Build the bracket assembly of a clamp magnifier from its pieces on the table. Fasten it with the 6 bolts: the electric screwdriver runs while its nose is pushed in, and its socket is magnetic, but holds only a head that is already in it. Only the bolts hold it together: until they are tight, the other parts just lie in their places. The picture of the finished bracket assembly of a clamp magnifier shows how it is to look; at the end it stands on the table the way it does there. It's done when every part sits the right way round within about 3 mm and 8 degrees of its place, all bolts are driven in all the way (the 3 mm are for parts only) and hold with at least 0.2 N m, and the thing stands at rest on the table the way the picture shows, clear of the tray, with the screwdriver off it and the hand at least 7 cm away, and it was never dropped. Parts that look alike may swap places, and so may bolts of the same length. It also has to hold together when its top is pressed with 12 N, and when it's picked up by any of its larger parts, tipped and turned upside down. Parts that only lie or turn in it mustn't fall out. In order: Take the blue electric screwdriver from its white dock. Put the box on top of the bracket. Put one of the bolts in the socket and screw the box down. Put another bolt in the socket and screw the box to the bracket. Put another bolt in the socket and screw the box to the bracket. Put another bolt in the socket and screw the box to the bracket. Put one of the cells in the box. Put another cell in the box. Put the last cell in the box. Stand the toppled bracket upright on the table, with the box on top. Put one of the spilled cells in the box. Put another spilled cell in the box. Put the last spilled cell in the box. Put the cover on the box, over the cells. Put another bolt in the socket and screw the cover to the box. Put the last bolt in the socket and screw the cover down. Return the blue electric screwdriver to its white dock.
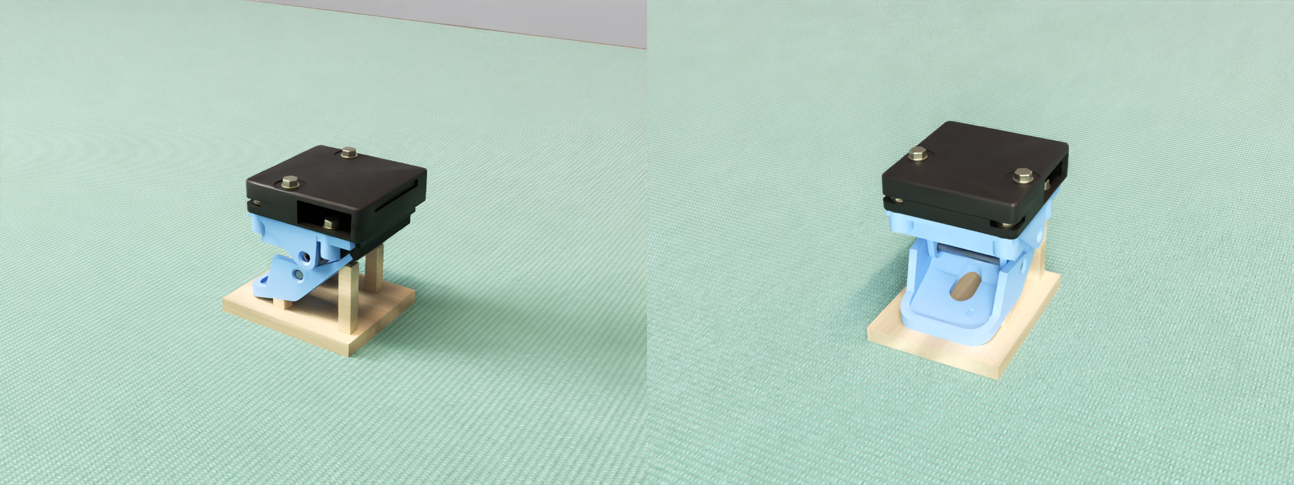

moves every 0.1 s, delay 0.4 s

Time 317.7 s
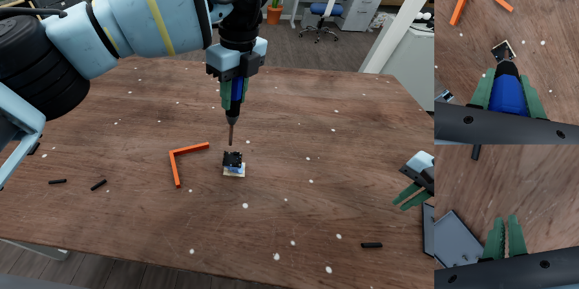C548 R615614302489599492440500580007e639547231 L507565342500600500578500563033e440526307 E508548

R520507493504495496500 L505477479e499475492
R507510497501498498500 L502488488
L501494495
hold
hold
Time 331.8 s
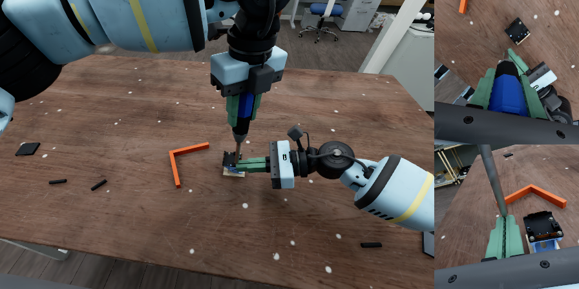C548 R510602325405528512513500599002e614578261 L510563325500600500588500547033e436520306 E508548

L500500500500503500500
L499500500500504499500
L499500500500504499500
L500500500500501500500
L500500500500498500500
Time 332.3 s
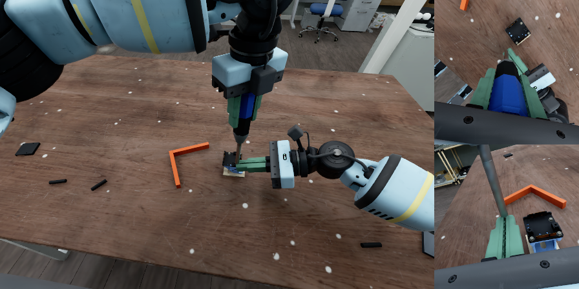C548 R510601325405528513513500599002e614578261 L510564325499600500587501549033e437520306 E508548

hold
hold
hold
hold
hold
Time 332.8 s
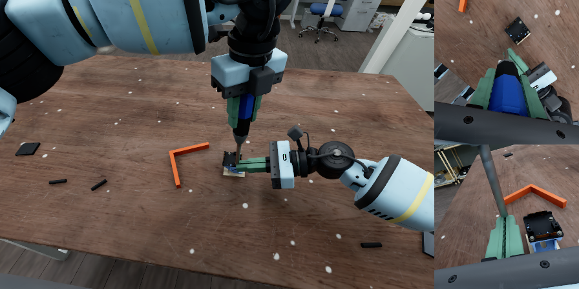C548 R510602325405528512513500599002e613578261 L510564325500600500588500547033e436521307 E508548

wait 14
R499499500500500500540
R499499500500500500540
R500500499500500500540
R501501499500500500540
R500501500500500500538
hold
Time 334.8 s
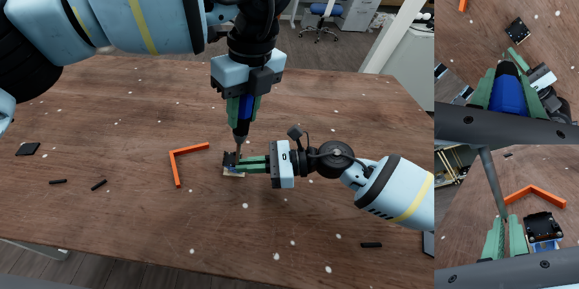C548 R510601325405528513513500599023e613578261 L510564325500600500588500547033e436521307 E508548

hold
hold
hold
hold
R503500499
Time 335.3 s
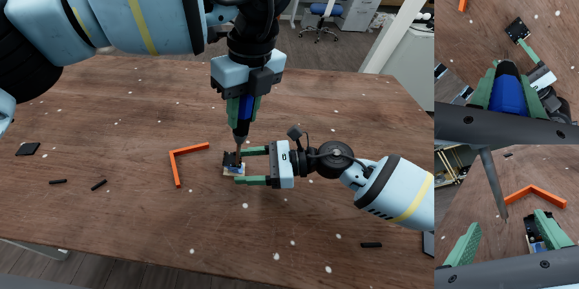C548 R510601325405528512513500599076e613578261 L510564325500600500588500547033e436521307 E508548

R508499498
R515500499500500499500
R522502502500500497500
R522507508499500493500 L500498500
R515511515499500488500 L500496500
R509514519498500485500 L497498504
R507514521498500483500 L492504512
